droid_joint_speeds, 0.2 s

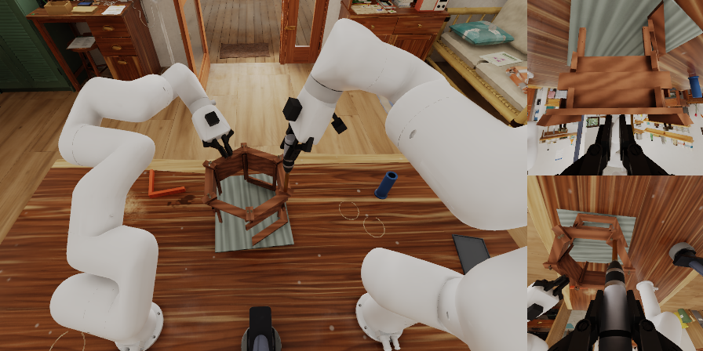R joints -23 -30 36 118 37 88 88, 368 -87 367, -7 34 -94, -98 -17 1, 30. L joints 14 47 -10 64 43 115 40, 533 102 200, -69 -47 -55, 56 -83 1, 10. Camera -84 -3 804, 64 -2 -77, -4 -100 0

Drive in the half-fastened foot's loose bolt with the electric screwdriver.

[0.00, 0.01, 0.01, 0.00, 0.00, -0.01, 0.01, 1.00, 0.00, 0.00, 0.00, 0.00, 0.00, 0.00, 0.00, 0.88]
